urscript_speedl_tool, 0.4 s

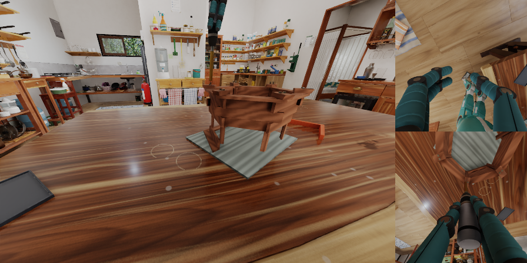R 53 -130 486, -19 98 8, -13 5 -99, 18, tips 0 -8 154, 12 26 158, -12 29 158. L -598 -61 -227, 0 100 0, 22 0 98, 33, tips 0 26 146, 12 -24 147, -12 -24 146. Base. Head -44 25. Camera 230, 0 42 91, 100 0 0

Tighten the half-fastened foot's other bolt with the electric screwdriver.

speedl(in_tool([0.002, 0.000, 0.023, 0.00, 0.00, 0.00]), a=5) # right
rq_move(249) # right
set_thumb([0.000, 0.000, 0.000]) # right
set_index([0.000, 0.002, 0.000]) # right
set_middle([0.000, 0.000, 0.000]) # right
speedl(in_tool([0.000, 0.000, 0.000, 0.00, 0.00, 0.00]), a=5) # left
rq_move(188) # left
set_thumb([0.000, 0.000, 0.000]) # left
set_index([0.000, 0.000, 0.000]) # left
set_middle([0.000, 0.000, 0.000]) # left
set_base([0.000, 0.000, 0.000])
set_head([0.00, 0.00])
